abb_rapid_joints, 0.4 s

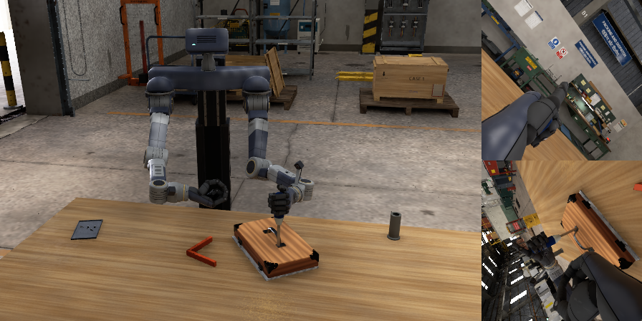R joints -4 62 -17 24 100 -84 59, 611 98 256, -34 82 46, 31 56 -77, 0, tips 18 40 105, 20 50 108, 7 45 63, -10 43 56, -22 42 51. L joints 5 44 33 52 77 -66 -7, 701 220 248, 31 -95 8, -94 -32 -13, 0, tips 64 -96 80, 22 -38 74, 5 -36 74, -11 -34 73, -29 -46 76. Torso joints 554. Base. Camera 2188 179 946, -93 -2 -35, -2 100 -1
T_ROB_R: MoveAbsJ [-3.9,61.6,-17.2,23.9,100.5,-83.6,58.5], vmax, fine, tool0;
T_ROB_R: g_MoveTo 0.0;
T_ROB_R: Set_thumb [18.3,40.2,105.5];
T_ROB_R: Set_index [19.6,50.1,107.8];
T_ROB_R: Set_middle [6.6,44.8,62.9];
T_ROB_R: Set_ring [-9.8,43.3,55.8];
T_ROB_R: Set_little [-21.8,41.9,51.1];
T_ROB_L: MoveAbsJ [5.4,43.6,33.4,51.7,76.8,-65.9,-7.3], vmax, fine, tool0;
T_ROB_L: g_MoveTo 0.0;
T_ROB_L: Set_thumb [63.8,-95.9,79.6];
T_ROB_L: Set_index [21.8,-37.8,74.0];
T_ROB_L: Set_middle [5.0,-35.8,74.0];
T_ROB_L: Set_ring [-10.8,-34.0,72.8];
T_ROB_L: Set_little [-28.7,-45.5,75.8];
Set_torso [553.6];
Set_base [0.0,0.0,0.0];

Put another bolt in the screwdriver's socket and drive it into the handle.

T_ROB_R: MoveAbsJ [-3.8,61.4,-17.2,24.1,100.5,-83.6,58.6], vmax, fine, tool0;
T_ROB_R: Set_thumb [19.1,43.0,103.5];
T_ROB_R: Set_index [20.3,45.3,105.0];
T_ROB_R: Set_middle [6.6,44.6,63.2];
T_ROB_R: Set_ring [-9.9,43.5,55.6];
T_ROB_R: Set_little [-21.1,41.0,51.6];
T_ROB_L: MoveAbsJ [6.7,45.0,32.6,50.9,76.5,-68.6,-6.2], vmax, fine, tool0;
T_ROB_L: Set_thumb [63.9,-95.9,79.5];
T_ROB_L: Set_index [21.8,-39.2,68.4];
T_ROB_L: Set_middle [5.0,-38.7,66.9];
T_ROB_L: Set_ring [-11.3,-36.6,66.3];
T_ROB_L: Set_little [-28.7,-44.9,73.8];
Set_base [0.0,0.1,0.0];
